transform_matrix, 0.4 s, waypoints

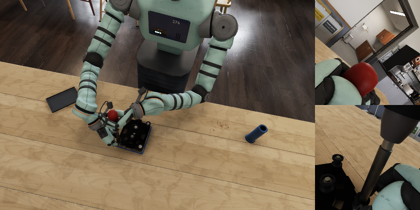R 604 -45 804, -26 35 -90, 79 61 0, 4, tips 13 28 105, 14 51 105, 5 38 53. L 610 -88 1001, 21 -97 12, -98 -20 9, 0, tips 12 -42 99, 17 -31 100, 4 -31 99. Base. Camera 846 158 1554, -53 -12 -84, -32 94 7
right matrix: -0.547 0.794 -0.265 0.604 0.713 0.607 0.350 -0.045 0.438 0.002 -0.899 0.804; gripper: 0.004; thumb: 0.013 0.028 0.105; index: 0.014 0.051 0.105; middle: 0.005 0.038 0.053
left matrix: 0.061 -0.976 0.209 0.610 0.138 -0.199 -0.970 -0.088 0.989 0.088 0.122 1.001; gripper: 0.000; thumb: 0.012 -0.042 0.099; index: 0.017 -0.031 0.100; middle: 0.004 -0.031 0.099
base: 0.000 0.000 0.000

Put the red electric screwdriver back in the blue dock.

right matrix: -0.545 0.793 -0.273 0.604 0.715 0.609 0.343 -0.046 0.439 -0.008 -0.899 0.803; gripper: 0.000; thumb: 0.014 0.038 0.101; index: 0.014 0.042 0.102
left matrix: 0.052 -0.977 0.207 0.610 0.143 -0.198 -0.970 -0.087 0.988 0.080 0.129 0.998; thumb: 0.024 -0.061 0.088; index: 0.014 -0.011 0.084; middle: 0.004 -0.031 0.098
